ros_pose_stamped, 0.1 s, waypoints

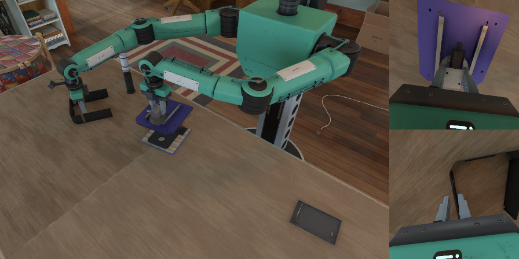R 723 -576 84, 0 -1 -100, -49 -87 1, 18. L 571 -228 170, 0 1 -100, -23 97 0, 35. Base. Camera 1095 444 883, -52 -48 -70, -66 75 -2
right_pose: {position: {x: 0.7230, y: -0.5759, z: 0.0843}, orientation: {x: 0.967, y: -0.255, z: -0.001, w: 0.003}}
right_gripper: {position: 0.0184}
left_pose: {position: {x: 0.5709, y: -0.2280, z: 0.1705}, orientation: {x: -0.114, y: 0.993, z: 0.003, w: 0.002}}
left_gripper: {position: 0.0348}
base: {forward: 0.0000, left: 0.0000, turn_left: 0.000}

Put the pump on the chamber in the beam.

right_pose: {position: {x: 0.7222, y: -0.5760, z: 0.0844}, orientation: {x: 0.968, y: -0.249, z: -0.005, w: 0.002}}
left_pose: {position: {x: 0.5720, y: -0.2266, z: 0.1615}, orientation: {x: -0.114, y: 0.993, z: 0.002, w: 0.003}}
left_gripper: {position: 0.0246}
base: {forward: 0.0000, left: 0.0001, turn_left: 0.000}
